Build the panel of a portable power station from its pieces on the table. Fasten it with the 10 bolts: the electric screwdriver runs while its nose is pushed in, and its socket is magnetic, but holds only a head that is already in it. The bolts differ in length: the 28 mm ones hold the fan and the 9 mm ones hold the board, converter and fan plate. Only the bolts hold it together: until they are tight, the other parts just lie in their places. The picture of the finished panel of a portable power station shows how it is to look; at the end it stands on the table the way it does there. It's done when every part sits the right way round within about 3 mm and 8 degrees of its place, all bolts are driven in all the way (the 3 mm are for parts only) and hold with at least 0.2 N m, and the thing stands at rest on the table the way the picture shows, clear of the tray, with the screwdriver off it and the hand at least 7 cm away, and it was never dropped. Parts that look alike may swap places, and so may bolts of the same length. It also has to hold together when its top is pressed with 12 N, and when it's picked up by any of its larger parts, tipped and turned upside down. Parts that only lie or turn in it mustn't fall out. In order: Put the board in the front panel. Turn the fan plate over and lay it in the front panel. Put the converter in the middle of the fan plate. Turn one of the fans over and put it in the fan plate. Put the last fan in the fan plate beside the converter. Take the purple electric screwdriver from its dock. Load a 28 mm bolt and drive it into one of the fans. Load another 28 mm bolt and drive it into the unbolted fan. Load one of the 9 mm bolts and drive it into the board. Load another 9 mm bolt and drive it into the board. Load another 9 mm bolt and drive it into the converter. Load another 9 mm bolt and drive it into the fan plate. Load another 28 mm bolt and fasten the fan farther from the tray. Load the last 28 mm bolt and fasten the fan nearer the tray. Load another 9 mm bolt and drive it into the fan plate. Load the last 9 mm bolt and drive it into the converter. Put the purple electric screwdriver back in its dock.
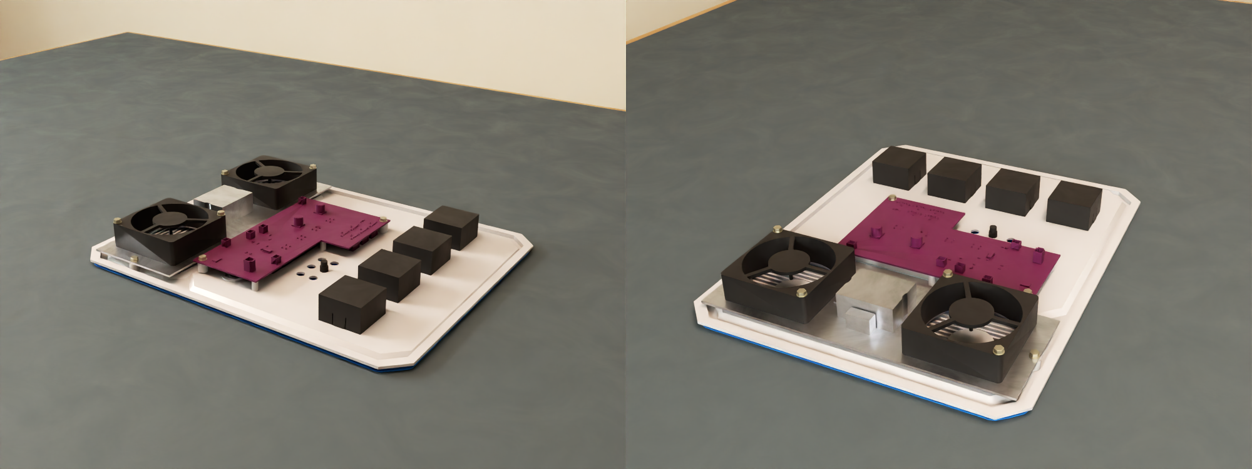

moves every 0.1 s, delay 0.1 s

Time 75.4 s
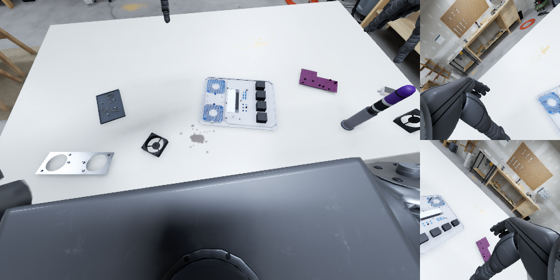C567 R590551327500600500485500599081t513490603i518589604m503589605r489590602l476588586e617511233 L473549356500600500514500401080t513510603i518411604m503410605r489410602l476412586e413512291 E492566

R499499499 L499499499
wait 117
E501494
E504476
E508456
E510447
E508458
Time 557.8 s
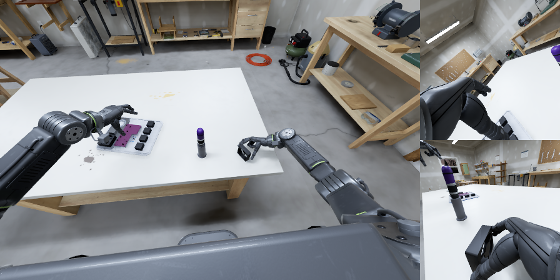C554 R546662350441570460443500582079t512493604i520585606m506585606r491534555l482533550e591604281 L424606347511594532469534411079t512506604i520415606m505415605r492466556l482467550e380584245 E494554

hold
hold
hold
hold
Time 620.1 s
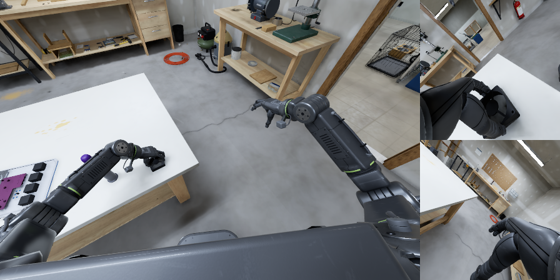C554 R551610359486597522450474582080t512493604i520585605m505585605r492533556l482533550e606595270 L431667336500600499414500448061t512496605i520422606m506422605r492464547l482465543e396600258 E494554

L500466499
L499454500500499500500
L497443503501496499500
L493438507502491499500
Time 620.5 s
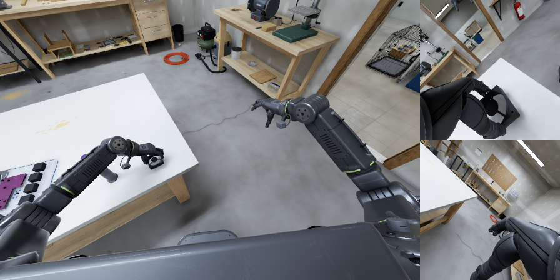C554 R551610359486597522450474582080t512493604i520585605m505585605r492533556l482533550e606594270 L431659336500600499415500448061t512496605i520422605m506422605r492464547l482465543e393597257 E494554

L489443512503485498500
L485452515504480498500
L483462518505477497500
L481468519506475497500
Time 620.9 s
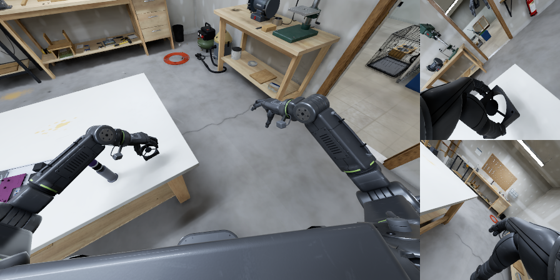C554 R551610359486597522450474582080t512493604i520585605m505585605r492533556l482533550e606595270 L428641340501600502422502438061t512496605i520422605m506422605r492464547l482465543e387592255 E494554

L481471519506475497500
L482472519506475497500
L482472520506475497500e495492499
L482472520506475497500
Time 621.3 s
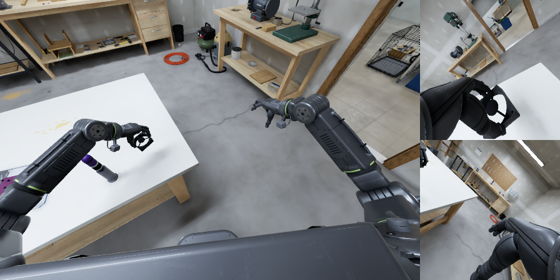C554 R551610359486597522450474582080t512493604i520585605m505585605r492533556l482533550e607595270 L423632346503600508441508420061t512496605i520422605m506422605r492464547l482464543e385589254 E494554

L481472520506475497500
L481472520507475498500
L481472520507475498500
L482473520506475498500
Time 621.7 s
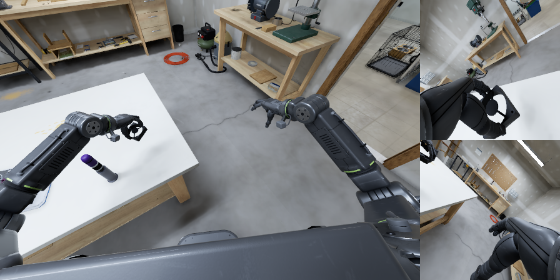C554 R551610359486597522450474582080t512493604i520585605m505585605r492533556l482533550e606595270 L417624353503599515465515408061t512496605i520422605m506422605r492464547l482464543e384587254 E494554

L483473520506475497500
L483474519506475498500
L485476517505478498500
L487480514505481499500
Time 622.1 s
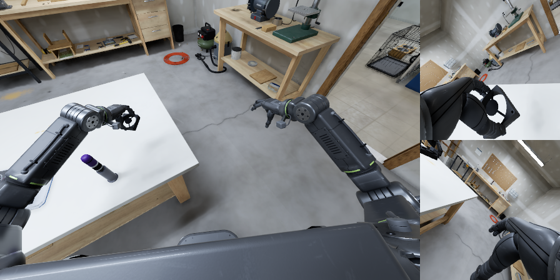C554 R551610359486597522450474582080t512493604i520585605m505585605r492533556l482533550e607595270 L411616359501598521490521403061t512496605i520422605m506422605r492464547l482464543e386588256 E494554

L490485510504486499500
L493488507503490499500
L496492504502494500500
hold
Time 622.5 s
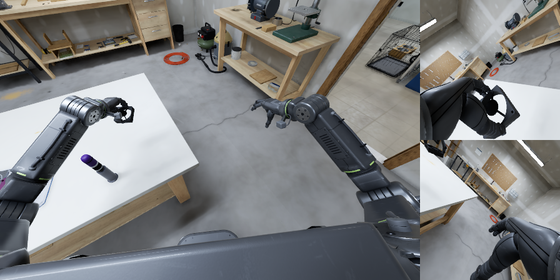C554 R551610359486597522450474582080t512493604i520585605m505585605r492533556l482533550e606595270 L407610363498597526508526404061t512496605i520422605m506422605r492464547l482464543e387589259 E494554

hold
L500499499
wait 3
Lt501490500
hold
Li499505501
hold
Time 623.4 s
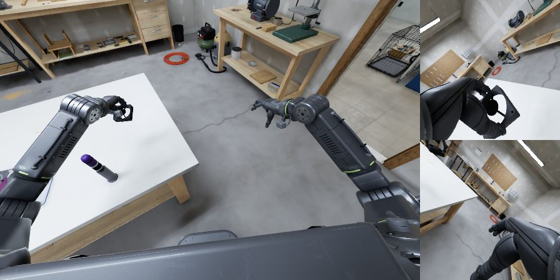C554 R551610359486597522450474582080t512493604i520585605m505585605r492533556l482533550e607595270 L407609364497596526510526404061t513496605i520422605m506422605r492464547l482464543e388589260 E494554

hold
hold
B502504503
B505511508
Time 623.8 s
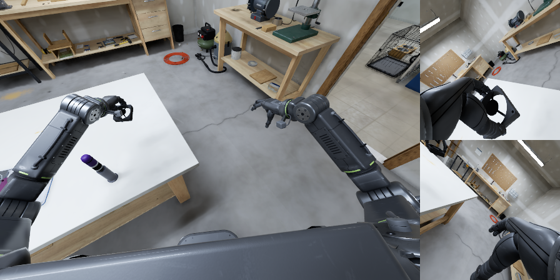C554 R551610359486597522450474582080t512493604i520585605m505585605r492533556l482533550e607595270 L407609364497596526510526404061t513496605i520422606m506422605r492464547l482464543e388589260 E494554

B510521514
R496499500 B514531520
Lt500490500 B518539527
B521547532
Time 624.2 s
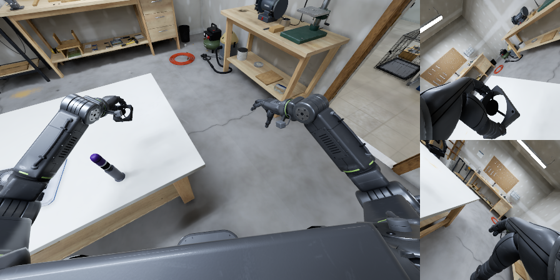C555 R547612358485597522449474582080t512493604i520585605m505585605r492533556l482533550e603597270 L403611361496596526511526404061t513496605i520422606m506422605r492464547l482464543e385592257 E494554

B524553536
B526559539
B527562543
B528565545
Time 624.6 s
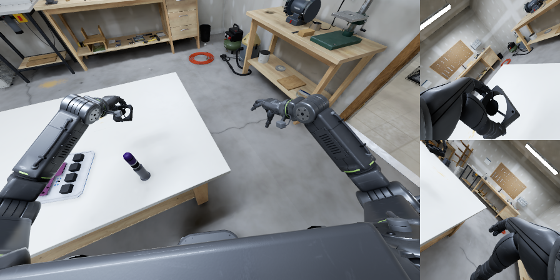C554 R547612364486597522449474582080t512493604i520585605m505585605r492533556l482533550e604596276 L403611367496596526512526404061t513496605i520422606m506422605r492464547l482464543e385591262 E494554

B529566545
B529566545
B528565544
B527562542
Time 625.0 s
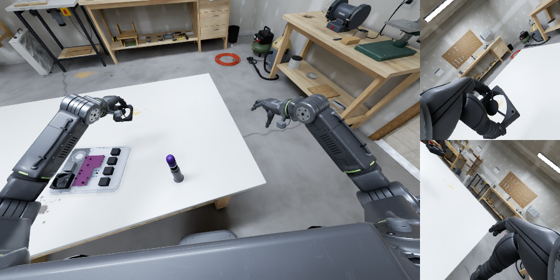C554 R547612360486597522449474582080t512493604i520585605m505585605r492533556l482533550e603596271 L403611365497596526510526404061t513496605i520422606m506422605r492464547l482464543e384591260 E494554

B525557538
Li500505500 B523550534
B520544530
B516536525
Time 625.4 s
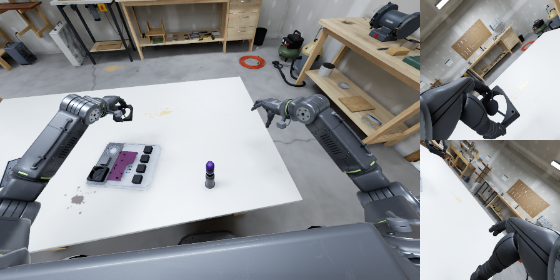C555 R545614362486597522448474582080t512493604i520585605m505585605r492533556l482533550e604598273 L402614364497596526512526404061t513496605i520422606m506422605r492464547l482464543e385593259 E494554

Lt499490500 B512527519
B508518512
B504509506
Lt501490500
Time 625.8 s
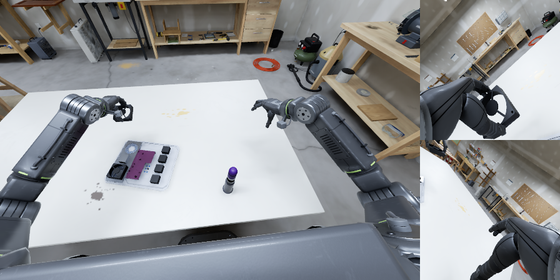C554 R552611358487597522450474583080t512493604i520585605m505585605r492533556l482533550e609595268 L408610363497596526510526404061t512496605i520422605m506422605r492464547l482464543e390590258 E494554

hold
hold
hold
hold
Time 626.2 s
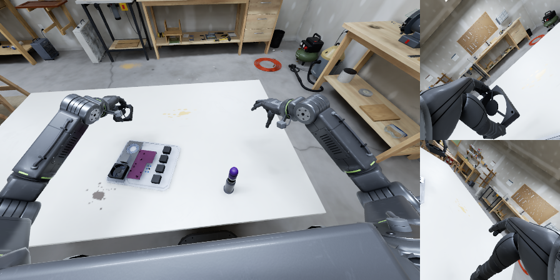C554 R552611358486597522450474583080t512493604i520585605m505585605r492533556l482533550e608595268 L409610363497596526510526404061t512496605i520422605m506422605r492464547l482464543e389590259 E494554

hold
hold
hold
hold
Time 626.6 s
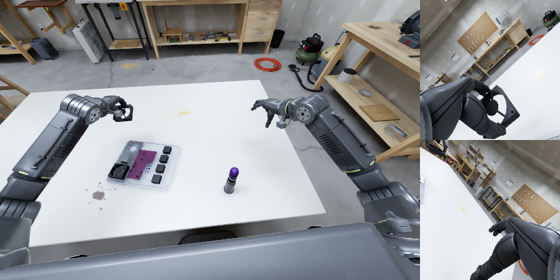C554 R552611358486597522450474583080t512493604i520585605m505585605r492533556l482533550e608595268 L409610363497596526510526404061t512496605i520422605m506422605r492464547l482464543e390590259 E494554

hold
hold
hold
hold
hold
hold
hold
hold
hold
hold
hold
Lt501490500
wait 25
L500501499500498500500
L499504498499495499500
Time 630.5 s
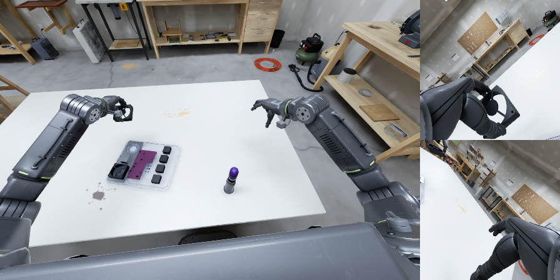C554 R552611358486597522450474583080t512493604i520585605m505585605r492533556l482533550e608595268 L408610363497596526510526404061t512496605i520422605m506422606r492464547l482464543e389590259 E494554

L497508497499491499500
L496513496498486498500
L494517495498482498500
L493521495497478497500
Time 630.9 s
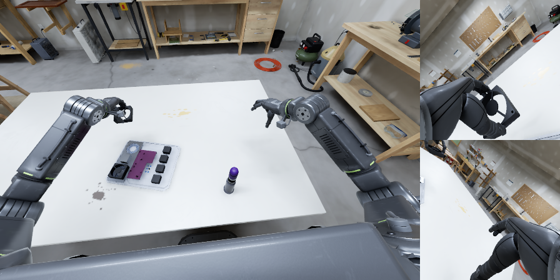C554 R552611358486597522450474583080t512493604i520585605m505585605r492533556l482533550e608595268 L408612363496597525517525405061t512496605i520422605m506422606r492464547l482464543e390592259 E494554

L493523494496476497500
L493524494496475496500
L493524494496475496500
L493524495496475497500
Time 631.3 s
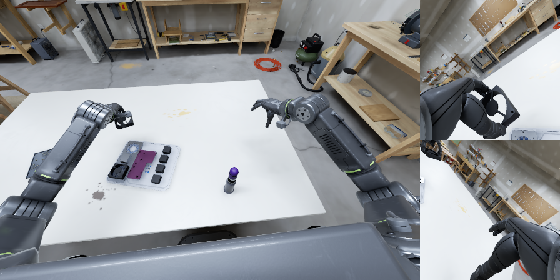C554 R552611358486597522450474583080t512493604i520585605m505585605r492533556l482533550e608595268 L405619361495598520540521411061t512496605i520422605m506422606r492464547l482464543e395596260 E494554

L493524495496475497500
L493524495496475497500
L496523497497476497500e501489516
L496523496497477497500e482462521
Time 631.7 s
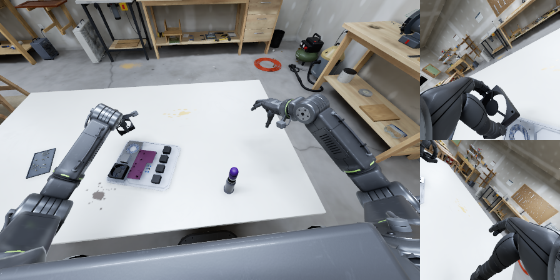C554 R552611358486597522450474583080t512493604i520585605m505585605r492533556l482533550e608595268 L403627360494599514563515424061t512496605i520422605m506422606r492464547l482464543e400600263 E494554

L493523494496477497500e472444526
L488525491496475496500e478441529
L484525490495474496500e489449529
L484524491496473496500e500459529
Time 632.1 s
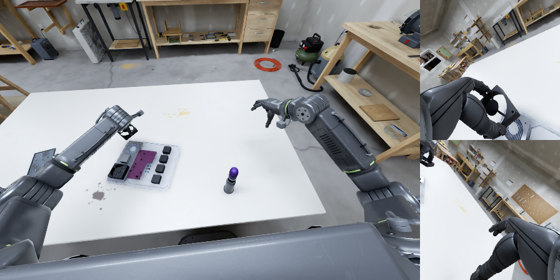C554 R552611358486597522450474583080t512493604i520585605m505585605r492533556l482533550e608595268 L403635359495599510580510441061t512496605i520422605m506422606r492464547l482464543e395588270 E494554

L486523492496474496500e508471528
L488524493496474497500e515482526
L490528494496476497500e520492525
L492535495496479497500e525499524
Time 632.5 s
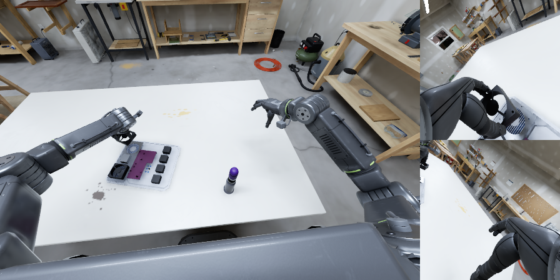C554 R552611358486597522450474583080t512493604i520585605m505585605r492533556l482533550e608595268 L398643356497600504594504465061t512496605i520422605m506422606r492464547l482464543e395577278 E494554

L494538496497483498500
L496536497
L498530498e521512510
L499523499500498500500
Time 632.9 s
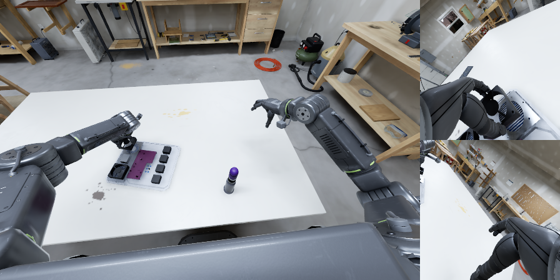C554 R552611358486597522450474583080t512493604i520585605m505585605r492533556l482533550e608595268 L396654355499600500599501484061t512496605i520422605m506422606r492464547l482464543e402578284 E494554

L499515499
L500508499
hold
hold
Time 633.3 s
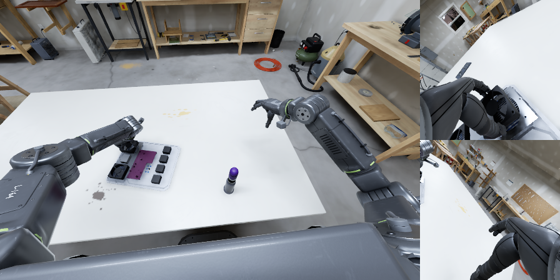C554 R552611358486597522450474583080t512493604i520585605m505585605r492533556l482533550e608595268 L396661355500600500599500486061t512496605i520422605m506422606r492464547l482464543e406581285 E494554

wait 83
Lt500490500
hold
hold
hold
hold
hold
hold
hold
hold
hold
hold
hold
hold
hold
hold
hold
hold
hold
L500500500
L502502503499500499500
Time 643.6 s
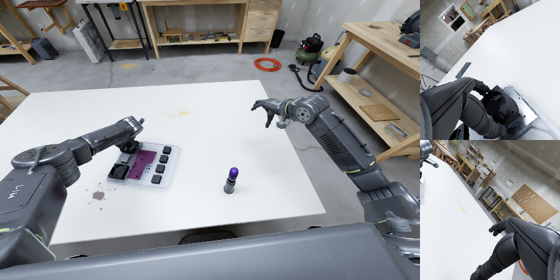C554 R552611358486597522450474583080t512493604i520585605m505585605r492533556l482533550e608595268 L396661355499600500599501486061t512496605i520422605m506422606r492464547l482464543e406581285 E494554

L503504504
L502506503
L501506501
hold
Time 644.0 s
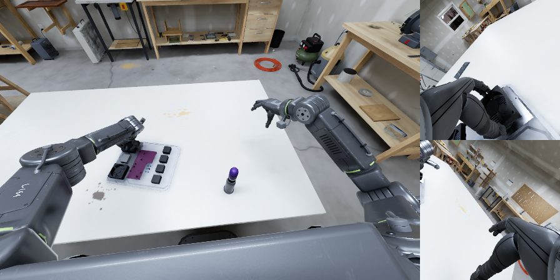C554 R552611358486597522450474583080t512493604i520585605m505585605r492533556l482533550e608595268 L397662356500600499599500486061t512496605i520422605m506422606r492464547l482464543e409582287 E494554

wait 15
Lt501490500
hold
hold
hold
hold
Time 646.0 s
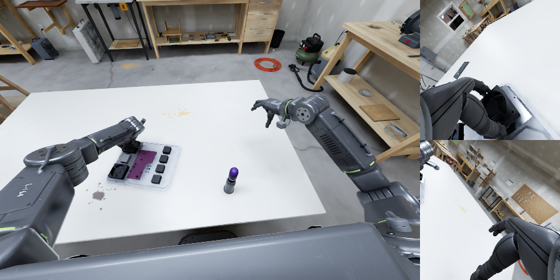C554 R552611358486597522450474583080t512493604i520585605m505585605r492533556l482533550e608595268 L397663356500600499599500486061t512496605i520422605m506422606r492464547l482464543e410583287 E494554

hold
hold
hold
hold
hold
hold
hold
hold
hold
Lt500490500
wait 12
L500500499
L500501499
L500502498
L500503498
hold
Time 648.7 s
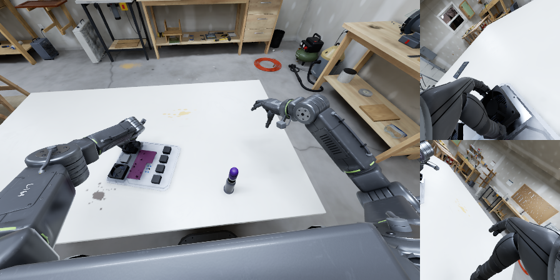C554 R552611358486597522450474583080t512493604i520585605m505585605r492533556l482533550e608595268 L397664356500600499599500486061t512496605i520422605m506422606r492464547l482464543e410583287 E494554

L500502499
L500502499
L500502499
hold
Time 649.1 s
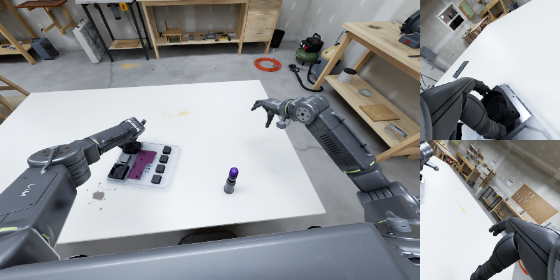C554 R552611358486597522450474583080t512493604i520585605m505585605r492533556l482533550e608595268 L397665356500600499599500486061t512496605i520422605m506422606r492464547l482464543e411584287 E494554

L500501499
hold
hold
L500499499
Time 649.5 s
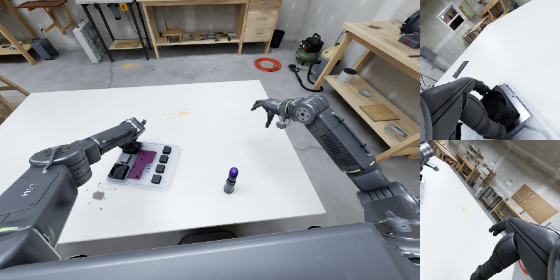C554 R552611358486597522450474583080t512493604i520585605m505585605r492533556l482533550e608595268 L397665357500600499599500486061t512496605i520422605m506422605r492464547l482464543e411584287 E494554

hold
hold
hold
hold
Lt501490499i500504500m499506499
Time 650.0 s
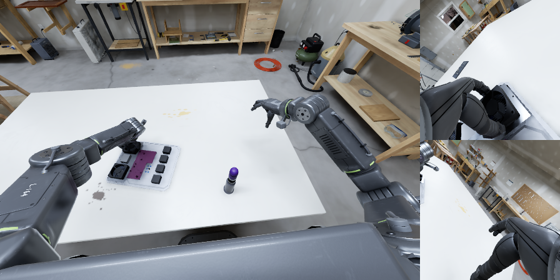C554 R552611358486597522450474583080t512493604i520585605m505585605r492533556l482533550e608595268 L397665357500600499599500486058t512494605i519423606m506423605r492464547l482464543e411584287 E494554

hold
hold
Lt501489499i500505500m500507500
Li500506500
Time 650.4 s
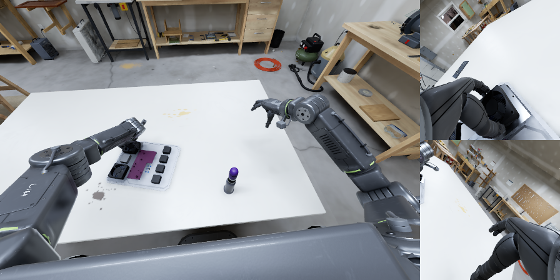C554 R552611358486597522450474583080t512493604i520585605m505585605r492533556l482533550e608595268 L397665357500600499599500486057t512493604i519424605m505423605r492464547l482464543e411584287 E494554

hold
Lt501489500
hold
hold
hold
hold
Lt500488499
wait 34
L501499498
hold
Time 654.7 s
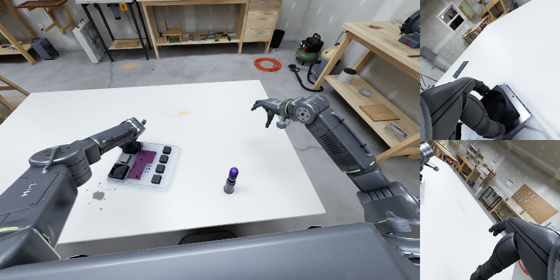C554 R552611358486597522450474583080t512493604i520585605m505585605r492533556l482533550e608595268 L397665357500600499599500486056t512493604i520424605m505424605r492464547l482464543e411584287 E494554

Lm500507500
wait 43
L500499499500499500500
hold
L501499499
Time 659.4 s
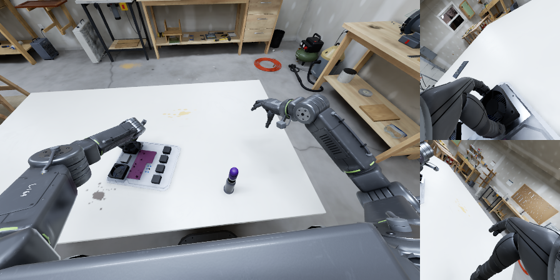C554 R552611358486597522450474583080t512493604i520585605m505585605r492533556l482533550e608595268 L397665356500600499599500486056t512493604i520424605m506424605r492464547l482464543e411584287 E494554

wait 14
Lm500507499
hold
hold
hold
hold
hold
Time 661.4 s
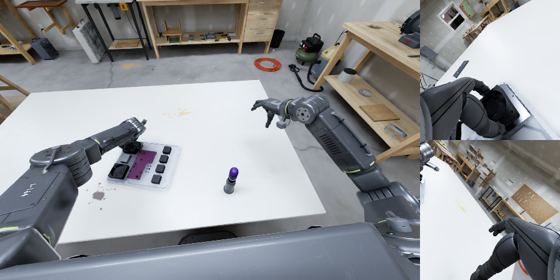C554 R552611358486597522450474583080t512493604i520585605m505585605r492533556l482533550e608595268 L397665356500600499599500487057t512493604i520424605m506423605r492464547l482464543e412584287 E494554

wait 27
Lt500491500i500505501m500506500
Lt500497500i500502500m500502500
Lt500501500i500499500m500499500
Lt500501500i500499500m500499500
Lt500502500i500498500m500498500
Lt500502500i500498500m500498500
Lt500506500i500495500m500495500r500500501l500500501
Lt500506500i500497500m500496500r500501504l500502502
Lt500505500i501500500m500499500r500501504l500501504
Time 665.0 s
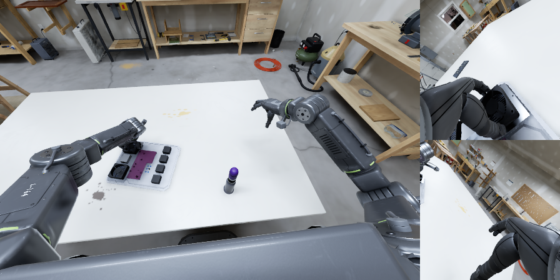C554 R552611358486597522450474583080t512493604i520585605m505585605r492533556l482533550e608595268 L397665356500600499599500487065t512497604i520419605m506419605r492464547l482464543e412584287 E494554

Li500502500m500502500r500501504l500501504
Lt500503500i500499500m499500500r500501504l500501504
Lt500505500i500496500m500497500r500501504l500501503
Ll500501503
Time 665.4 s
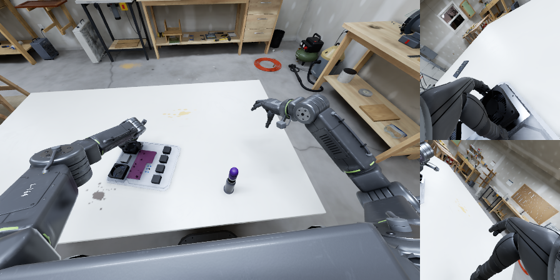C554 R552611358486597522450474583080t512493604i520585605m505585605r492533556l482533550e608595268 L397665356500600499599500487071t512502604i520419605m506418605r492465552l482466547e412584287 E494554

Lm500497500r500500502
hold
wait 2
L499493499
L499485499
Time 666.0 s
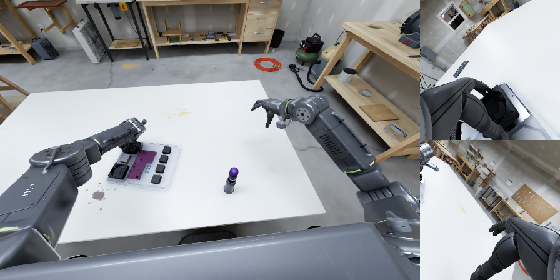C554 R552611358486597522450474583080t512493604i520585605m505585605r492533556l482533550e608595268 L397665356500600499599500487079t512507604i520415605m505415605r492466555l482467550e412584287 E494554

L499477499
L500472499
L500473498
L500477499e491486501
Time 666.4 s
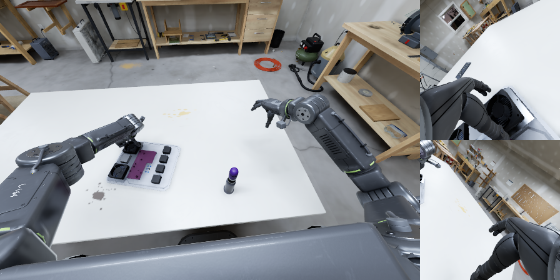C554 R552611358486597522450474583080t512493604i520585605m505585605r492533556l482533550e608595268 L397659356500600499599500487079t512507604i520415605m505415605r492466555l482467550e408581286 E494554

L500484499
hold
L500496499
hold
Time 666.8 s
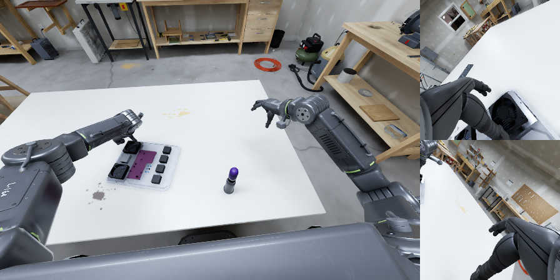C554 R552611358486597522450474583080t512493604i520585605m505585605r492533556l482533550e608595268 L397654357500600499599500487079t512507604i520415605m505415605r492466555l482467550e405578286 E494554

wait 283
L500495499
L500484498500501500500e493488500
L502471497500504500500
L505461496501510501500
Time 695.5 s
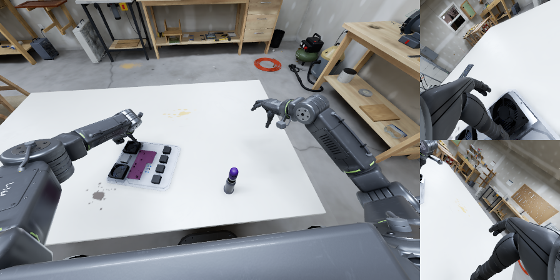C554 R552611358486597522450474583080t512493604i520585605m505585605r492533556l482533550e608595268 L397653357500600499599500487079t512507604i520415605m505415605r492466555l482467550e404577286 E494554

L508459494502516501500
L510465493503521501500
L512472492504524501500
L513479492504525502500
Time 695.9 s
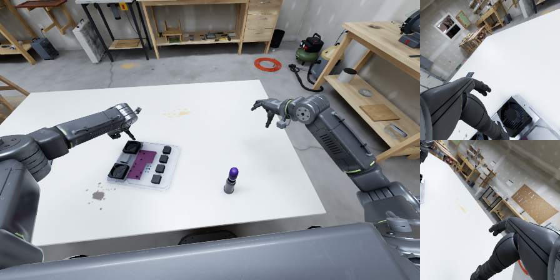C554 R552611358486597522450474583080t512493604i520585605m505585605r492533556l482533550e608595268 L399641355499600501596501474079t512507604i520415605m505415605r492466555l482467550e396569282 E494554

L514482492504525502500
L514484492503526502500e482487483
L514484492503526502500
L513484492503526502500
